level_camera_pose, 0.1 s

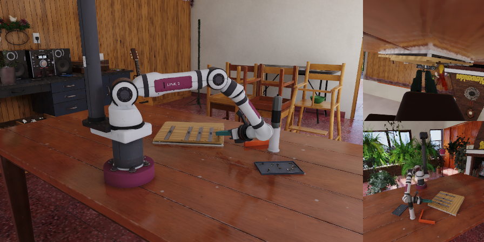R 162 407 1209, -56 27 78, -81 1 -59, 6. Camera 457, 0 28 96, 100 1 0
R541602552444527578419501441006

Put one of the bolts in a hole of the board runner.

R541602552444527578419501441000
